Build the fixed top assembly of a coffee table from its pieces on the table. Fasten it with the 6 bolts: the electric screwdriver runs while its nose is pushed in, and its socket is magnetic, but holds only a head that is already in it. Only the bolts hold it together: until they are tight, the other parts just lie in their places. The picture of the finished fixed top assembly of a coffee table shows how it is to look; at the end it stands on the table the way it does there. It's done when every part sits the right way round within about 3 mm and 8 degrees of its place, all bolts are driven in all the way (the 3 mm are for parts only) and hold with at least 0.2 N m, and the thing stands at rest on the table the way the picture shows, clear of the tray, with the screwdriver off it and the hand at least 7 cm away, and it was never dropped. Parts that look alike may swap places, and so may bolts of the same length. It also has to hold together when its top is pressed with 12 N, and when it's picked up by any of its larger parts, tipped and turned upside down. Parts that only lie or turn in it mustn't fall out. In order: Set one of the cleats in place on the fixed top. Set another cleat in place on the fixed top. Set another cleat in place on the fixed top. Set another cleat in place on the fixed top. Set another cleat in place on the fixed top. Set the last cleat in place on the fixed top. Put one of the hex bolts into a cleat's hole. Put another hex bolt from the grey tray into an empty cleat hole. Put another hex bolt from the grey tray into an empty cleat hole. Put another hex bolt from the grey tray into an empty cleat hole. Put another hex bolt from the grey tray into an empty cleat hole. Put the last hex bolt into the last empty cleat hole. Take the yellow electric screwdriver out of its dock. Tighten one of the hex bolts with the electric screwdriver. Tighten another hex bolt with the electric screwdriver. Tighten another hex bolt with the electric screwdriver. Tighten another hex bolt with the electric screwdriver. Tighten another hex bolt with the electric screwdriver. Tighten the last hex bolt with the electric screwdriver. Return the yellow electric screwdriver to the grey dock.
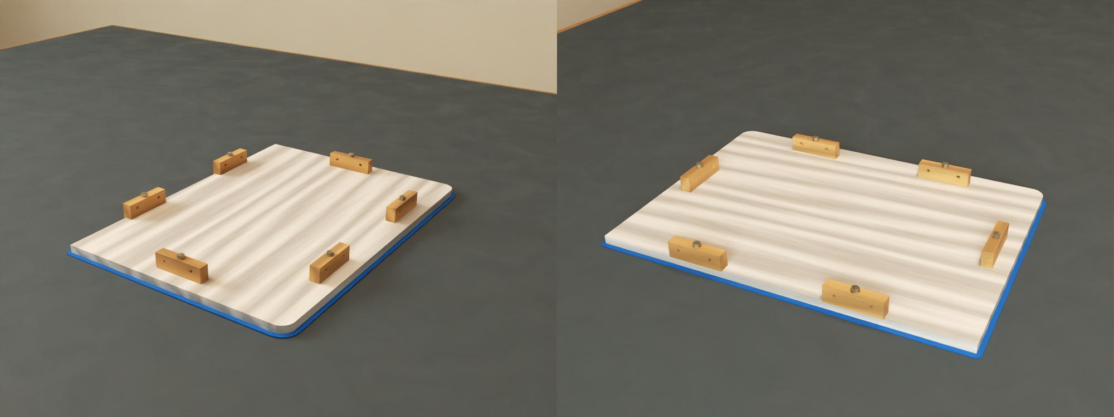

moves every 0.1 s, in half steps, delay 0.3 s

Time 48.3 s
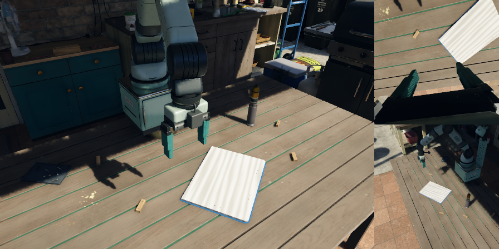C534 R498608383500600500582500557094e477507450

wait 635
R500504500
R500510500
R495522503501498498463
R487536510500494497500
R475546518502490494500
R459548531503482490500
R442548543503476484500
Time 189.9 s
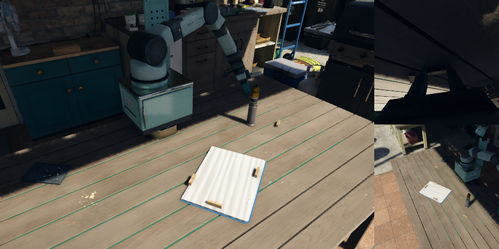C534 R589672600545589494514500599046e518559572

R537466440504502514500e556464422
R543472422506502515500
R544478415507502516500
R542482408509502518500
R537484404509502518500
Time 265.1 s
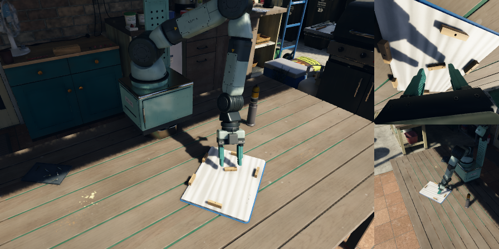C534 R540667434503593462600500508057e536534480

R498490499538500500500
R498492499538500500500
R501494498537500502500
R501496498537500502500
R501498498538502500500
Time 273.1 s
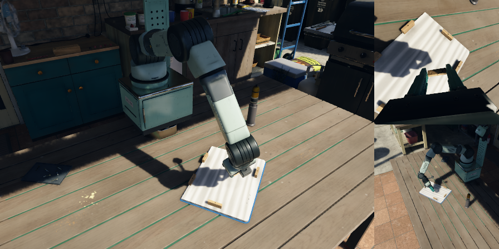C534 R543661419514585551584463539046e499548427

R506498477470484480500
R505500475468486482500
R505502475469486485500
R507502475469484485500
R506504477467484486500
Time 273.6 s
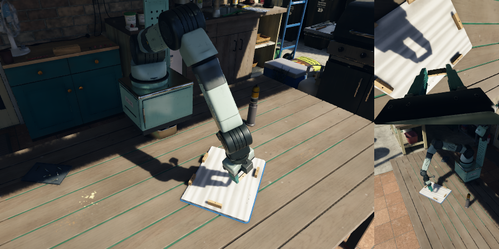C534 R545660412525593528570462561046e493541428

R506504477469484487500
R505506475468484489500
R506508477468484489500
R505510475465486489500
R506512477466486491500
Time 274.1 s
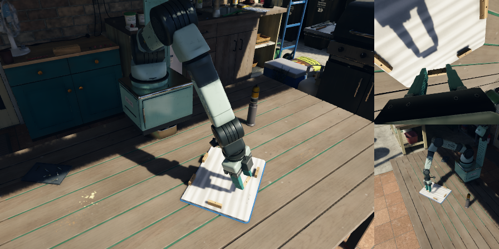C534 R547662406535594505554475580046e489538427

R505516478469486493500
R504518483477488494500
R503522487481492495500
R502522494488496498500
R501520498
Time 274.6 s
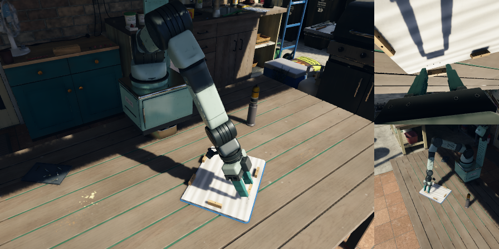C534 R548665400543589484541496591046e486542424

R500512500498500499500
hold
hold
hold
hold
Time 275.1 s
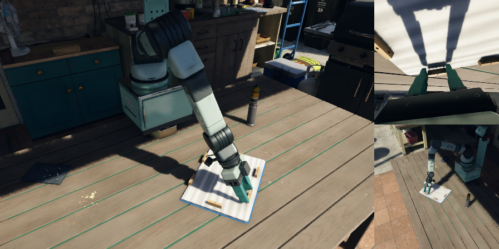C534 R549669399545587480540500592046e486546423

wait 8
R500504500
R498506499
R498506499
R501504498
R501504498
R500504500
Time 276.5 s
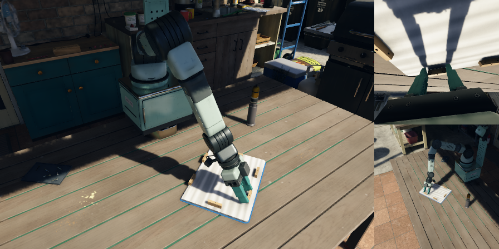C534 R548670399545587480540500592046e486547422

hold
R500502500
hold
hold
hold
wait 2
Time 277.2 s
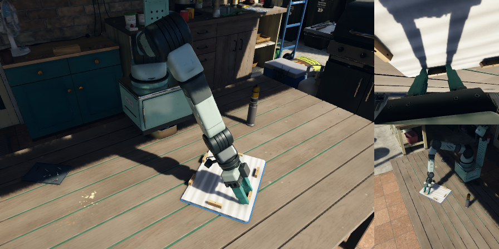C534 R549671399545587480540500592046e486547422

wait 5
R500502500500500500515
R500502500500500500511
hold
hold
R500500500
hold
hold
hold
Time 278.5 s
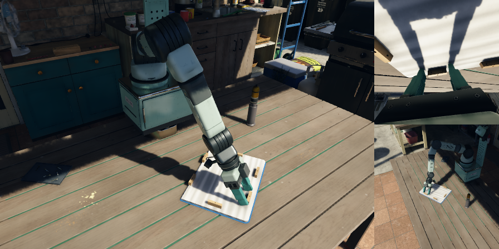C534 R549671399545587480540500592057e486548422

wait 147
R500496500
R500488500500500500460
R490476497500502500460
R475466493500502500460
R452462486500504500473
R430466481500506500500
R411474479500508500500
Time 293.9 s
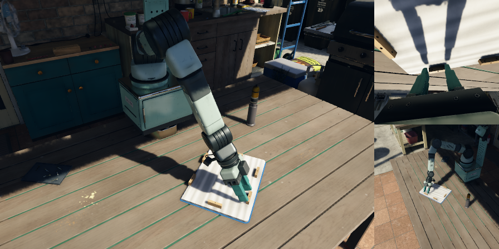C534 R546666398545587480541500591026e483543423

R401480479500508500500
R397484480500510500500
R397488483498510499500
R396490488498508499500
R394490491500508500500
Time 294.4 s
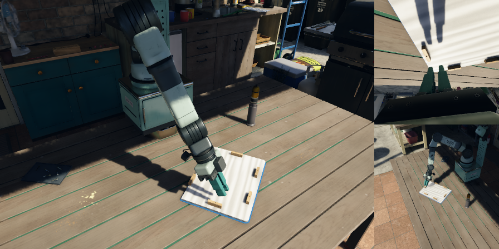C534 R522659392544587476548500588013e462536423

R396492495500508500500
R396494500498510499500
R395494505498510499500
R394496506498508499500
R393496508498510499500
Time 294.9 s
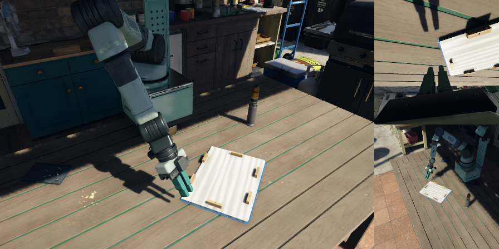C534 R494657390542586471555501584013e437534427

R393498513500510500500
R396498516500508500500
R394498516498508499500
R393498521498510499500
R394498525498510499500
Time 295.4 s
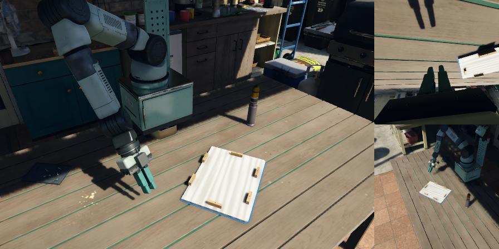C534 R465656392540586467562501579013e412535439

R398500527498510499500
R399500528498510499500
R398502533498508499500
R397504537500510497500
R400506540500510497500
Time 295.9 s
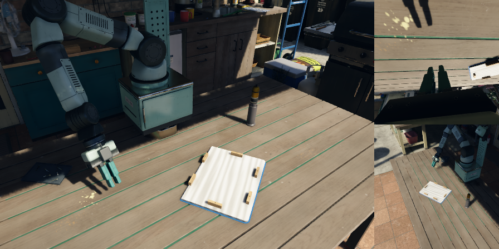C534 R437655398538584462569502573013e390539460

R402506544497510497500
R404508548497510497500e463530596
R407508548498508499500
R410510550498508499500
R410512553498510496500
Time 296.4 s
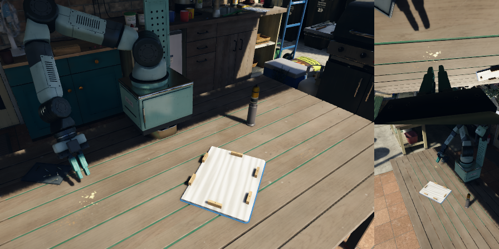C534 R407657410536583457575501566013e375547487

R416516555498510496500
R424520552498510499500
R435528548498508499500
R455532536498506499500
R472530521
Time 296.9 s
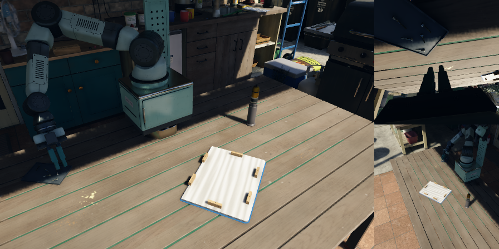C534 R385661423534581453580501559013e371557509

R488524508
R497516503
R500506500
hold
hold
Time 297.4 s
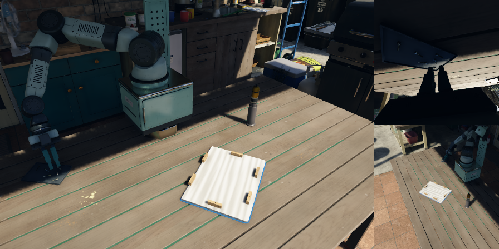C534 R379668428534581452582500557013e370564515

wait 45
R500502500500500500497
R500508500
R500512500500500500506
R500514500
R500514500
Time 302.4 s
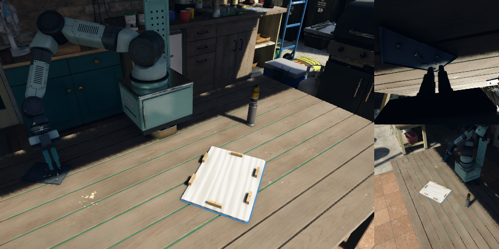C534 R379668428533581452582500557010e369564515

R500512500
R500510500
hold
R500504500
hold
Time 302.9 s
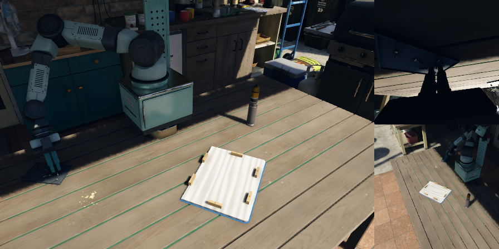C534 R379672428533581452582500557009e369567514

R500500500500500500491
hold
hold
hold
hold
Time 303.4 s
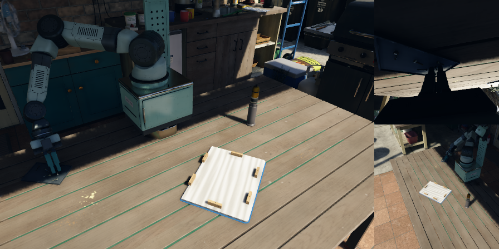C534 R379672428533581452582500557006e369567514

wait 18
R500492500
R501482498
R509472495504502498500
R526464487508504496500
R549464478514504496500
R567468469519506495500
R580474465522508495500
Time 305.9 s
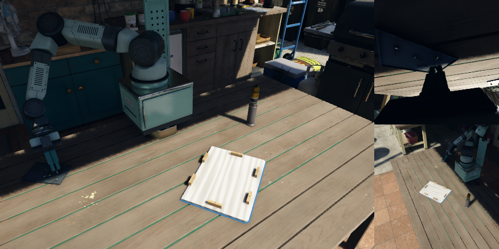C534 R380667427534582453583499556006e370561511

R589478467525510495500
R592482470525510495500
R595486472525510495500
R596490478525510495500
R597490479525510497500
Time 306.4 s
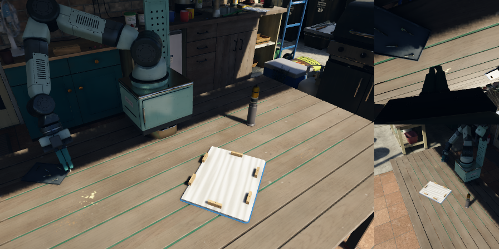C534 R401660419534588467586485548006e378542485

R598490482525510497500
R604490484525510497500
R603494488525510497500
R603494491525510497500
R601494497524512499500
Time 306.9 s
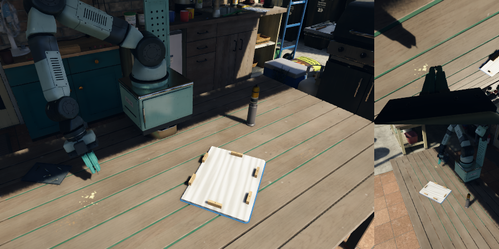C534 R427657414534593485590472534006e397531458

R601496500526512500500
R603498504526510500500
R602498508526510500500
R602498511526512500500
R602498514526512500500
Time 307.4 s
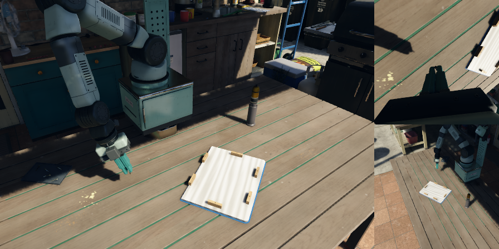C534 R458656414534594506593466515006e420527440

R600500520524510502500
R600500523524510502500
R601500526526510503500e568516470
R598502529526510503500
R597502533525510505500
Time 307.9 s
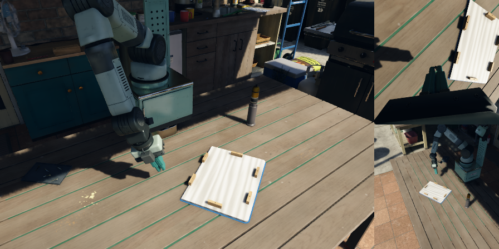C534 R483656418533592522594466499006e442528430

R597502536525512505500
R596504540526512506500
R594506543526510506500
R593506548526510506500
R590506551526510506500
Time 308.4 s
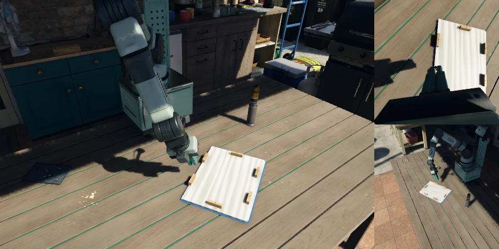C534 R509656427532586540595473482006e461534424

R589508552528510507500
R583510553526510509500
R579514555525510507500
R568518550521508506500
R553522543519506505500
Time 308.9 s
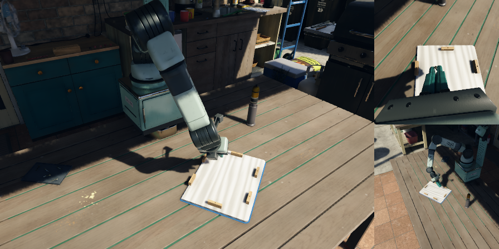C534 R534658441531575558594487468006e480544422

R536526529513504503500
R520524516507502501500
R508518506502500501500
hold
hold
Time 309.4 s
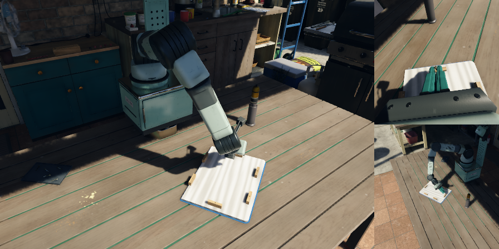C534 R548664452530567568592498461006e490555421

R498500499
hold
hold
hold
hold
hold
